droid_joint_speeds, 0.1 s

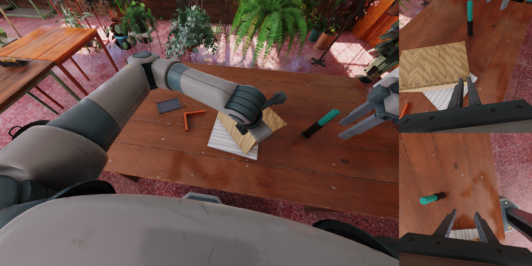R joints 106 79 -98 119 -84 95 -28, 461 -464 258, 0 0 -100, -93 38 0, 56. L joints 81 5 -87 127 55 -85 67, 429 -169 204, 30 -41 -86, -81 -59 0, 12. Torso joints 702. Base. Camera 122 7 652, 52 8 -85, 15 -99 0

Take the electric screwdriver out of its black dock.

[-0.12, -0.22, 0.01, -0.64, -0.05, -0.06, 0.07, 0.56, 0.10, 0.26, 0.18, 0.27, 0.35, -0.37, 0.44, 0.91, 0.000, 0.000, 0.000, 0.00]
